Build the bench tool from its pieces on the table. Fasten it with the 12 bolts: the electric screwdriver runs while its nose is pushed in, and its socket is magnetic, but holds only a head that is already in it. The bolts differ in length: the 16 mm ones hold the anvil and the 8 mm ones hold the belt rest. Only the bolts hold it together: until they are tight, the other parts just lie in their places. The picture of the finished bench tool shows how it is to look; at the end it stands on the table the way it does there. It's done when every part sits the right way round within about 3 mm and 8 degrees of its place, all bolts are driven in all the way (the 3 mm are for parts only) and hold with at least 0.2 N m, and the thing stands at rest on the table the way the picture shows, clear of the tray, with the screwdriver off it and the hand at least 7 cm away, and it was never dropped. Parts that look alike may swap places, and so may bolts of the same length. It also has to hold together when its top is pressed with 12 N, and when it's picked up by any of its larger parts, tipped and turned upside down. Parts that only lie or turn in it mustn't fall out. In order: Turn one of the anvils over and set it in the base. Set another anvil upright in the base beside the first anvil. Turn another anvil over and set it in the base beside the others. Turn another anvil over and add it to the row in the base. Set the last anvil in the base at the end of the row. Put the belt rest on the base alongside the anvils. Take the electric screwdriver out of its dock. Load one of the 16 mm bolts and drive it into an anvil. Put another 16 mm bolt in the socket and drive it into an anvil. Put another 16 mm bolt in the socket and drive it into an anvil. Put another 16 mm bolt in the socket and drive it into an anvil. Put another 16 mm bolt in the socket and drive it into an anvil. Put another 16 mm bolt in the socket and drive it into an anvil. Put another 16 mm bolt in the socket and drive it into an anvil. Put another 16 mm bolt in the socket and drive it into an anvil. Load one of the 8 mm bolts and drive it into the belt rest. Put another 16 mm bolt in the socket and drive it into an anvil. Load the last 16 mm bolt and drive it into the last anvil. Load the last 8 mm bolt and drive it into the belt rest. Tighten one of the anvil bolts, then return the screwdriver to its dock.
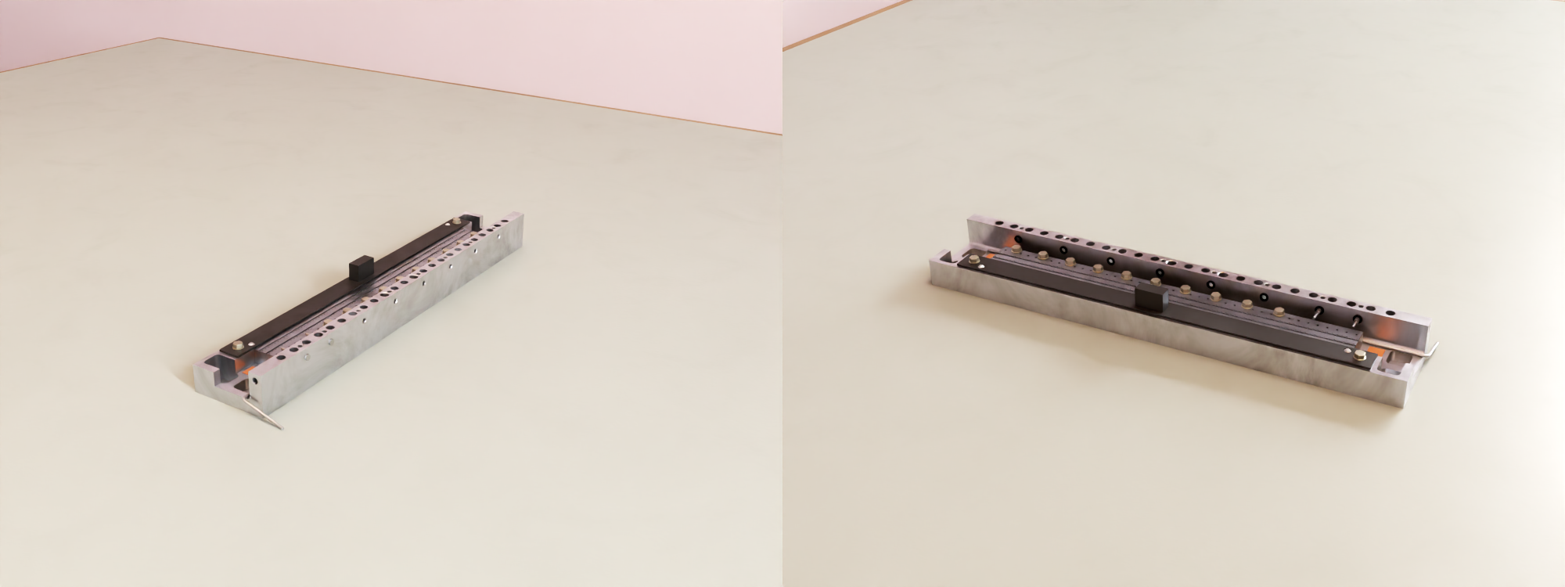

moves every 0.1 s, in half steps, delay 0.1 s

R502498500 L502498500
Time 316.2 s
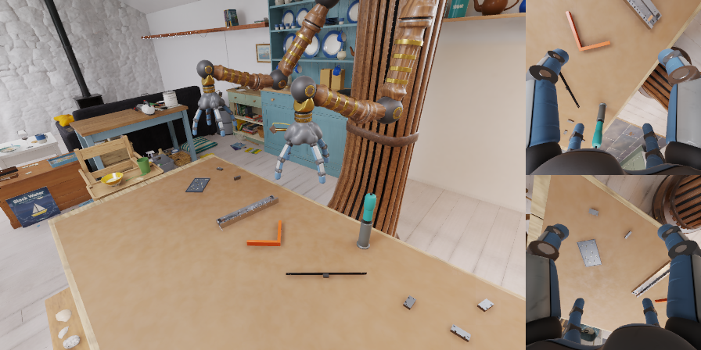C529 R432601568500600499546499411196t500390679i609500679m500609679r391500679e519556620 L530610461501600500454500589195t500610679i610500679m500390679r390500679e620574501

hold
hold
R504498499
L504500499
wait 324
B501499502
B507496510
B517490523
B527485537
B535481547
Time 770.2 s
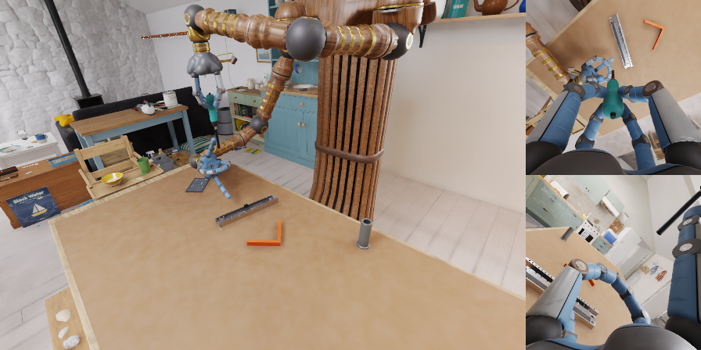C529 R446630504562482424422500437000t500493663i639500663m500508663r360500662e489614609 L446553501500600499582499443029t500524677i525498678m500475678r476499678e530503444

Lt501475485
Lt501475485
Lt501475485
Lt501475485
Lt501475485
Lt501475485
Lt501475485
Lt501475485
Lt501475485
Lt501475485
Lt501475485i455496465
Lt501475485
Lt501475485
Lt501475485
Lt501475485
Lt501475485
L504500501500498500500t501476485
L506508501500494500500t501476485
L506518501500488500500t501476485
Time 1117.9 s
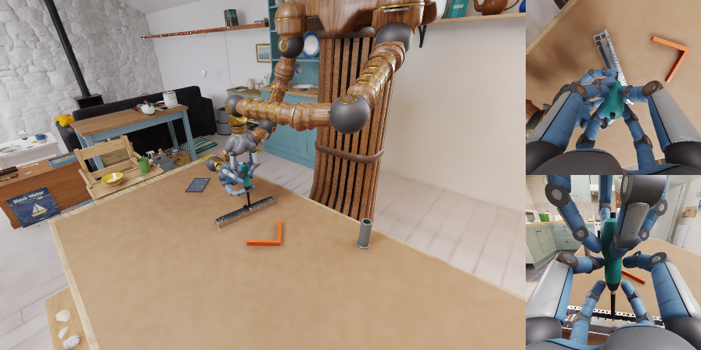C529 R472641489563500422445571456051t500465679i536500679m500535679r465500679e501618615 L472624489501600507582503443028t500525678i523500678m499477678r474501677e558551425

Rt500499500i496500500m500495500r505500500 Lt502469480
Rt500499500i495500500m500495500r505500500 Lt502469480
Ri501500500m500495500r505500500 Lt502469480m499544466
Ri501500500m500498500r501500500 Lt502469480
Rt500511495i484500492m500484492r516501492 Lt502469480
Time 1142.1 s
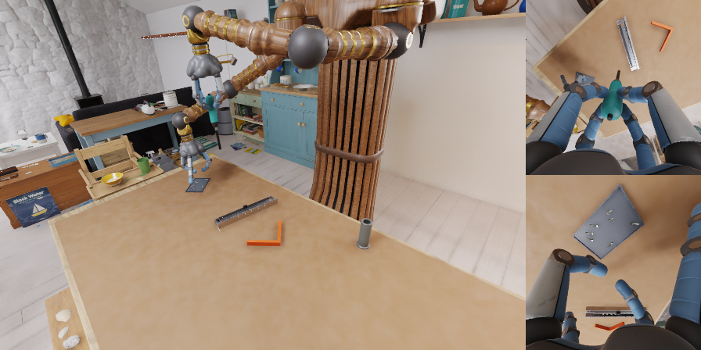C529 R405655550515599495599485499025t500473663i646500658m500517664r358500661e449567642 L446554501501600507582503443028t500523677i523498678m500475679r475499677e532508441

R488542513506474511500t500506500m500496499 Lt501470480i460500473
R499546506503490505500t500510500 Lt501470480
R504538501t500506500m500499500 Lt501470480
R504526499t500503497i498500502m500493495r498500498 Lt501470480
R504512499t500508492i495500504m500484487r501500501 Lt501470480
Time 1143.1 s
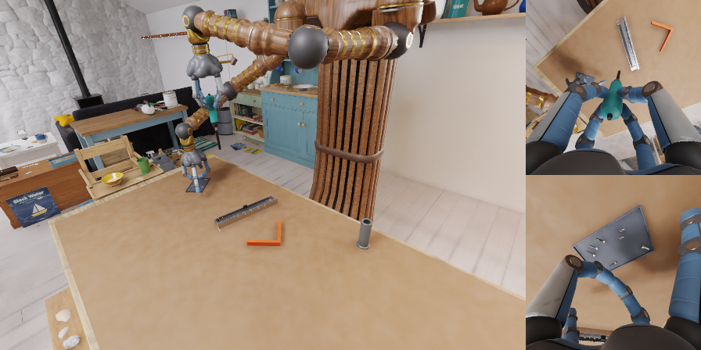C529 R403667552509600501598491515000t500488657i635500666m500502656r366500668e448569638 L446554501501600507582503443028t500523677i523499679m500475679r475499676e532508441

Rt500506496i492500505m500491492r505500503 Lt501470480
Rt500505497i492500505m500492493 Lt501470480
Rt500504497i492500505m500493494r504500502 Lt501470480
Rt500504498i492500504m500494495r505500503 Lt501470480i460499472
Rt500503498m500495495r505500503 Lt501470480
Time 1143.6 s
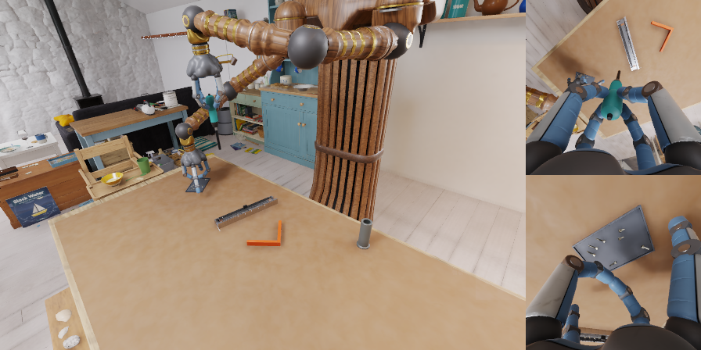C529 R403667552509600501598491515000t500488658i623500674m500502656r374500673e448569638 L446554501501600507582503443028t500523677i523499679m500475679r475499676e532508441

Ri496500502m500495496r504500502 Lt501471480
Rt500503498i496500501 Lt501471480
Ri497500501m500496496 Lt501471480
Rr502500501 Lt502471480
Rm500496497r503500501 Lt502471480r544500465
Rm500496497 Lt502471480
Rr502500501 Lt502471480
Rr502500501 Lt502471480
Lt502471480
Lt502471480
Lt502471480
Lt502471480
Lt502471480
Lt502471480
Lt502471480
Lt502471480
Lt502471480
Lt502471480
Lt502471480
Lt502471480
Lt502471480
Lt502471481
Lt502471481
Lt502471481
Lt502471481
Lt502471481
Lt502471481
Lt502471481m498543469
Lt502471481
Lt502471481
Lt502471481
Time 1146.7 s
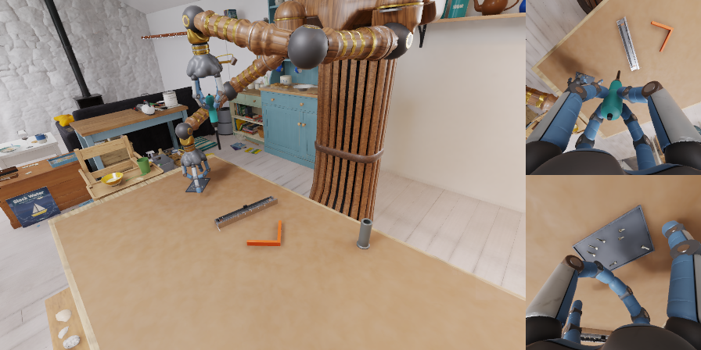C529 R403667552509600501598491515000t500488658i616500677m500503656r384500677e448569638 L446554501501600507582503443028t500523677i523498678m500475679r475499676e532508441

Lt502471481
Lt502471481
Lt502471481
R502506502t500501500m500499499 Lt502471481
R502522502500498500500t500499501m500500501e495504487 Lt502471481
R504532499t500499501m500502501 Lt502471481
R503532497500496500500t500499501m500502502 Lt502471481
R504530499t500499501m500502502 Lt502471481
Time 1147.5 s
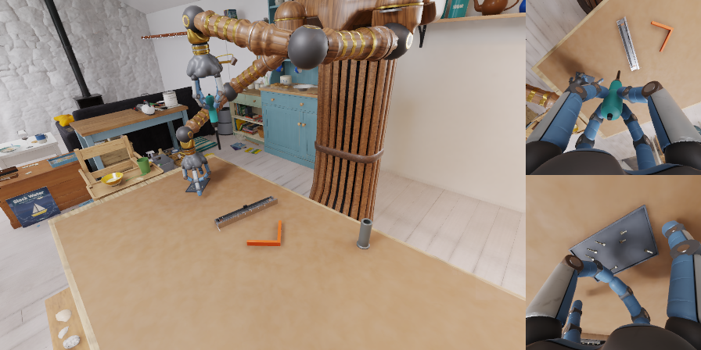C529 R403673552510600501598490516000t500486660i616500677m500504658r384500677e448570637 L446554501501600507582503443028t500523677i523498678m500475679r475499676e532508441

R502524500i501500500m500502502 Lt502471481
R502518500t500499500i502500499m500502501r498500499 Lt502471481
R504510499t500499500i503500499r497500498 Lt502471481
R504508501i504500498r496500498 Lt502471481
R502512502500500502500i505500498r495500497 Lt502471481
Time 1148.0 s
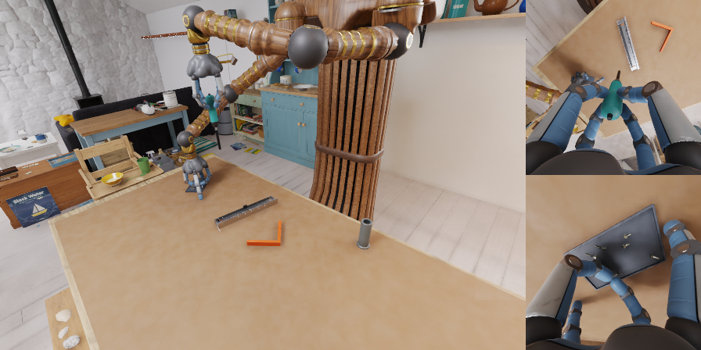C529 R403678552510600501598490517002t500485661i618500676m500507659r383500677e449572635 L446554501501600507582503443028t500523677i523498678m500475679r475499676e532508441

R502514500t500499501r494500497 Lt502471481
R500514500i506499497m500501501r494500497 Lt502471481
R500516500i507499496m500498501r492499496 Lt502471481
Ri507498496m500497500 Lt502471481
Ri507497496m500497500 Lt502471481
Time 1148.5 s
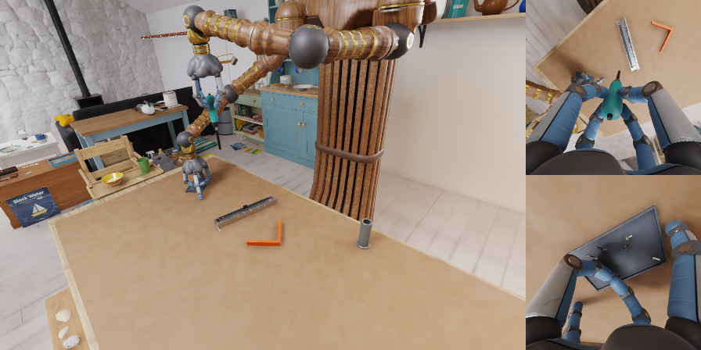C529 R402678552509600501598491517003t500484661i619503675m500506661r382502676e449573634 L446554501501600507582504443028t500523677i523498678m500475679r475499676e532508442

Rr492498496 Lt502471481
Ri507497497m500499500 Lt502471481
Rt500501500m500499500 Lt502471481
Lt502471481
Rm500499500 Lt502471481
Lt502472482m498544469
Rt500501500m500499500 Lt502472482
Lt502471482
Lt502471481
Rm500498499 Lt502471481
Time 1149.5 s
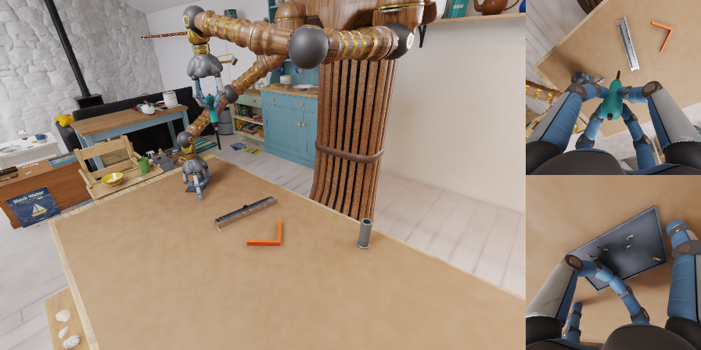C529 R402678552509600501598491517000t500485662i620503675m500503661r381502675e448573634 L446554501501600507582503443028t500523677i523498678m500475679r475499676e532508442

Lt502471481
Rt500501499 Lt502471481
Lt502471481
R504512501 Lt502471481
R504510501t500501500 Lt502471481
R502506502 Lt502471481
R502504502 Lt502471481
R504502501 Lt502471481
Lt502471481
Lt502471481
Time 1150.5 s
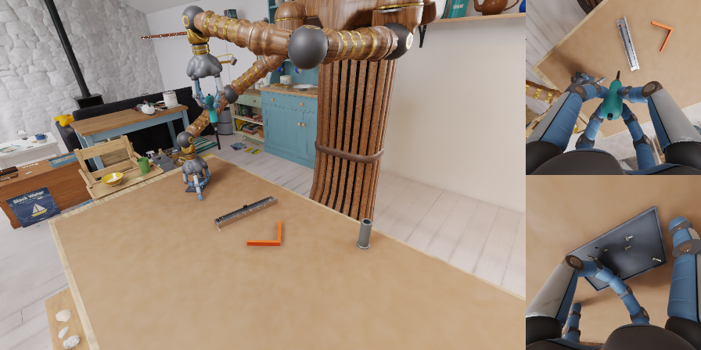C529 R402678552509600501598491517000t500486662i624501673m500503661r376501673e449573634 L446554501501600507582503443028t500523677i523498678m500475679r475499676e532508442

Lt502471481
Lt502471481
Lt502471481
Ri502500499m500499499r498499499 Lt502471481
Rt500502500i506500497m500502501r495499497 Lt502471481
R502498502t500502501i511500493m500507502r488499493 Lt502471481
R502492502t500502501i511500493m500508502r488500493 Lt502471481
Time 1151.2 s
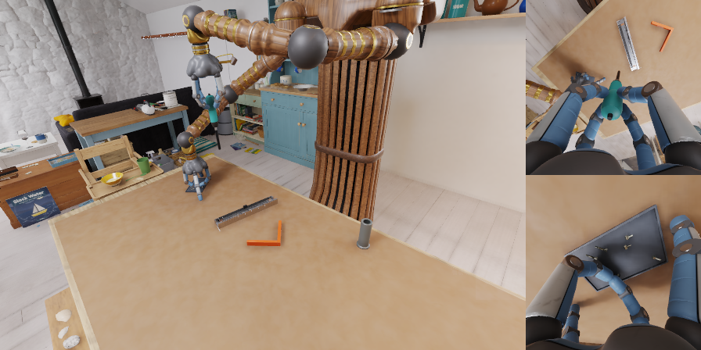C529 R402679552509600502598491517000t500486662i627500671m500503661r374500672e449573634 L446554501501600507582503443028t500523677i523498678m500475679r475499676e532508441

R502482500i514500490r486500489 Lt502471481
R504470499t500501500i511500491m500504501r490500491 Lt502471481
R504462499r495500496 Lt502471481
R502462500i504500496r497500497 Lt502472481
R502466500r495500496 Lt502472481
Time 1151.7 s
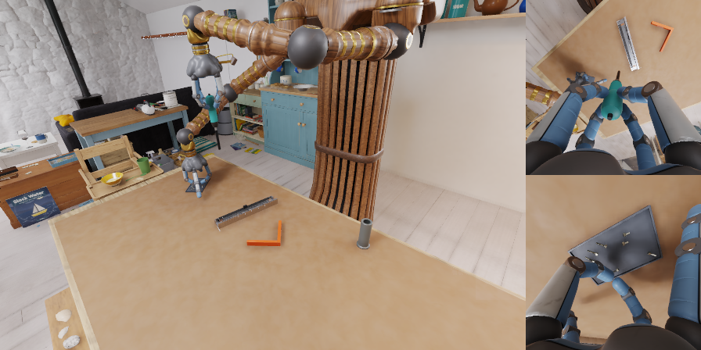C529 R402673552509600501598491517004t500488663i643500660m500512663r359500662e448571636 L446554501501600507582503443028t500523677i523498678m500475679r475499676e532508441

R502472502i504500496 Lt502471481
R502480502r497500497 Lt502471481
R504488499 Lt502472481
Lt502472481
Lt502472481
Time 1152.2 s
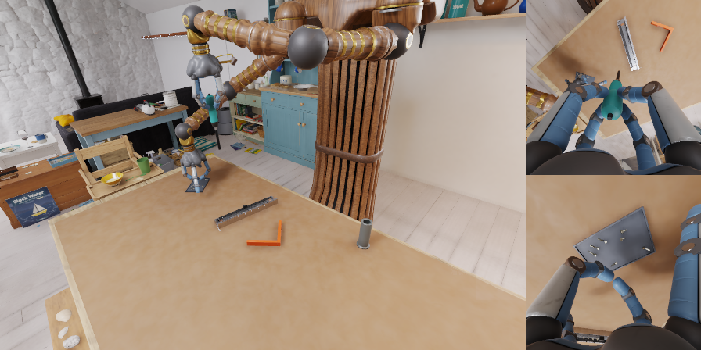C529 R402667552509600501598491517004t500488663i643500661m500512663r355500658e447568638 L446554501501600507582503443028t500523677i523498678m500475679r475499676e532508441

Lt502472481
R502498502 Lt502472481
Lt502472481
Lt502472481
Lt502472481
Lt502472481
Lt502472481
Lt502472481m498544468
Lt503472481
Lt503472481
Lt503472482
Lt503472482
Lt503472481
Lt503472481
Lt503472481i460500472
Lt503472481
Lt503472481
Lt503472481
Lt503472481
Lt503472482
Lt503472482
Lt503472482
Lt503472481
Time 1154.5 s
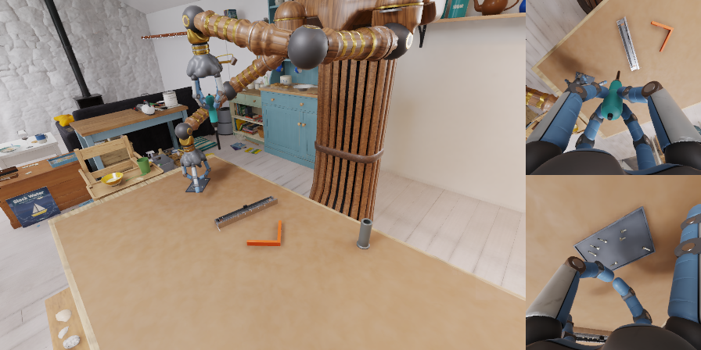C529 R402667552509600501598491517004t500488663i643500660m500512663r354500657e447568638 L446554501501600507582503443028t500523677i523499678m500475679r475499676e532508441

Lt503472481
Lt503472482
Lt503472482
Lt503472482
Lt503472482
Lt503472482
Lt503472482
Lt503472482
Lt503472482
Lt503472482
Lt503472482
Lt503472482
Lt503472482
Lt503472482
Lt503472482
Lt503472482
Lt503472482
Lt503472482
Lt503472482
R504504499 Lt503472482
R504520499500502500500 Lt503472482
R504532501500504500500 Lt503472482r544499465
R504534501e501512484 Lt503472482
R504528499500502500500 Lt503472482
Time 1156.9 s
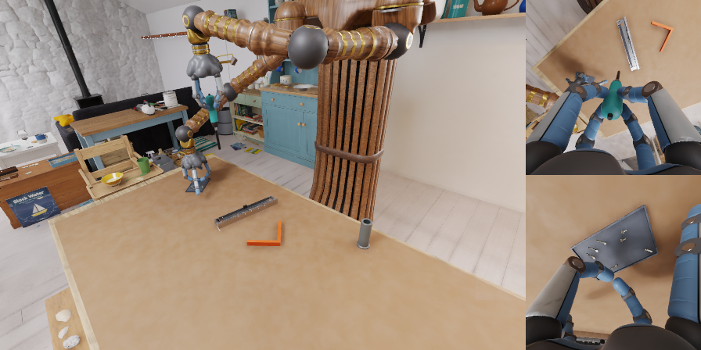C529 R403671552510600501598490516004t500488663i643500660m500512663r354500657e448571637 L446554501501600507582503443028t500523677i523499678m500475679r475499676e532508441

R504524499 Lt503472482
R502520500 Lt503472482
R502512500 Lt503472482
R502508502 Lt503472482
R502506502 Lt503472482
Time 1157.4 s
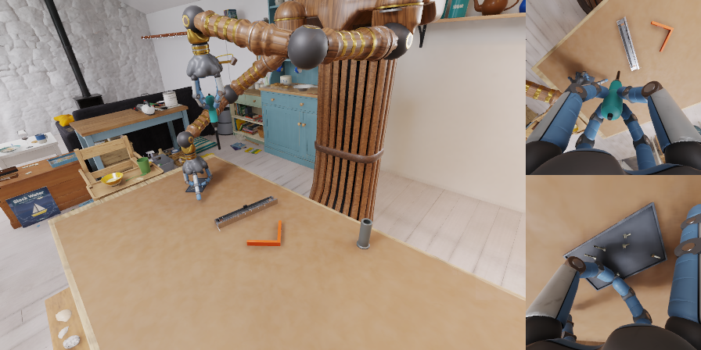C529 R402678552510599501598490515004t500488663i643500660m500512663r354500657e449573634 L446554501501600507582503443028t500523677i523499678m500475679r475499676e532508441

R502504500 Lt503472482
R500502500 Lt503472482
R500500500 Lt503472482
R500500500 Lt503472482
Rt500501501i503500497m500499500 Lt503472482
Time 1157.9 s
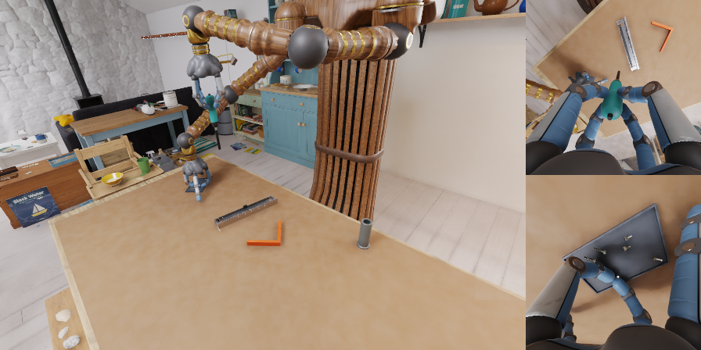C529 R402680552510600501598490515003t500489662i643500660m500512663r354500657e449574634 L446554501501600507582503443028t500523677i523499679m500475679r475499676e532508441

Rt500504501m500495500 Lt503472482
Lt503472482
Rt500501501m500498500 Lt503472482
Rt500501499i503500497m500497497r502500502 Lt503472482
Ri499500501m500496497r506500505 Lt503472482
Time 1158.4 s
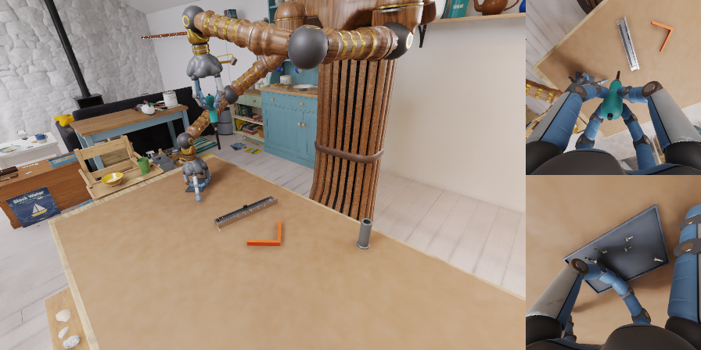C529 R402680552510600501598490515000t500493662i642500661m500508663r354500657e449573634 L446554501501600507582503443028t500523677i523499679m500475679r475499676e532508441

Rt500502498i497500502r508500506 Lt503472482
Rt500502499i496500503r508500506 Lt503472482
Rr507500505 Lt503472482
Ri494500504r506500504 Lt503472482
R502494502i494500504r506500504 Lt503472482
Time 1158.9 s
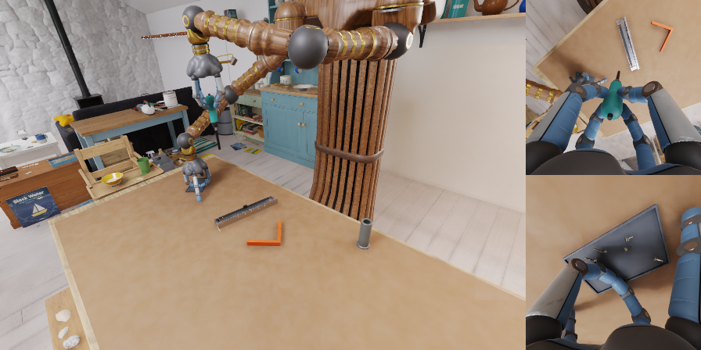C529 R402680552510600501598490515000t500493662i637500665m500508663r363500665e449574634 L446554501501600507582503443028t500523677i523499679m500475679r475499676e532508441

Ri494500504r505500504 Lt503472482
R504494499i494500504 Lt503472482i460499472
R504494499i494500503m500497498r505500503 Lt503472482
Rr505500503 Lt503472482
Ri496500502 Lt503472482
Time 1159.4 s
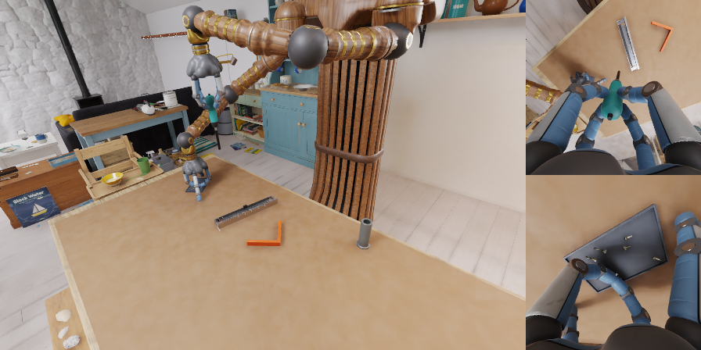C529 R402679552510600501598490515000t500493662i630500670m500508662r370500669e449573634 L446554501501600507582503443028t500523677i523498678m500475679r475499676e532508441

Lt503472482
Lt503472482
Lt503472482
R502496500i499500501m500499499r501500501 Lt503472482
R504494499i501500500r499500500 Lt503472482
R504490499t500501499i503500498m500499500r497500498 Lt503472482
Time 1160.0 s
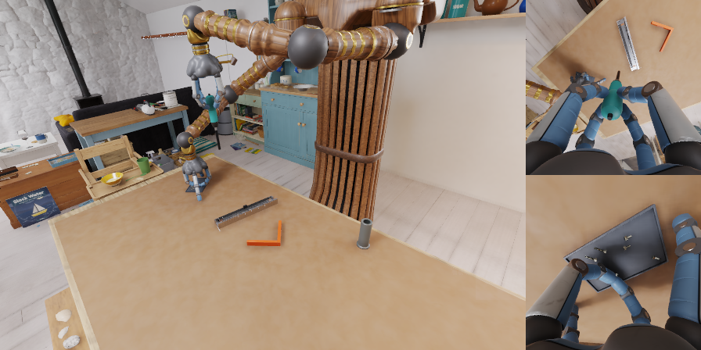C529 R402679552510600501598490515000t500493662i628500671m500508662r372500671e449573634 L446554501501600507582503443028t500523677i523498678m500475679r475499676e532508441

R504486501i505500497m499500500r495500497 Lt503472482
R502484502i506500496r495500496 Lt503472482
R502484500i505500496r495500496 Lt503472482
R502484498i504500497m501500500r495500497 Lt503472482
R504484499i504500497r496500497 Lt503472482
